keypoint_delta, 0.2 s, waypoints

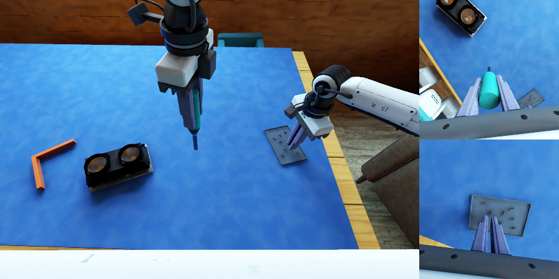R 275 566 364, 0 100 0, -25 0 97, 7. L -36 345 297, 0 100 -1, 34 1 94, 33. Base. Head 0 56. Camera 604, 0 83 56, 100 0 0

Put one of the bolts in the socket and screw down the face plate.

R499505499502500497500500506 L500499500489499469511500531 B500500500
